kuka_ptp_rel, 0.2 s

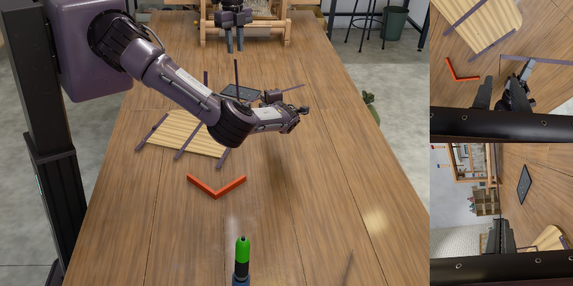R joints 46 47 -72 75 -15 42 -46, 588 -97 912, 30 94 -16, 0 -17 -99, 0. L joints 119 8 -106 84 -71 31 80, 493 -52 1095, 0 -17 -99, 100 1 -1, 25. Torso joints 752. Base. Camera -245 -1170 1655, 42 71 -57, 86 -51 0

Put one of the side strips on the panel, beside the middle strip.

R: PTP_REL {A1 0.01, A2 -0.03, A3 -0.01, A4 -0.06, A5 -0.01, A6 0.03, A7 0.00}
R: GRIP(0.0)
L: PTP_REL {A1 -1.63, A2 -0.34, A3 -0.09, A4 0.80, A5 1.19, A6 -2.14, A7 0.91}
L: GRIP(28.4)
